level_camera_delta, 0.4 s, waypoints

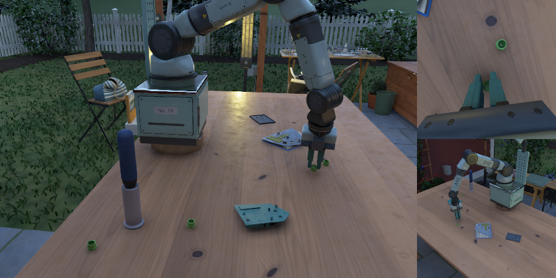R 331 450 914, 6 98 20, 95 1 -31, 16. Camera 1241, 0 38 93, 100 0 0

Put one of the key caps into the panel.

R499493493552500483493
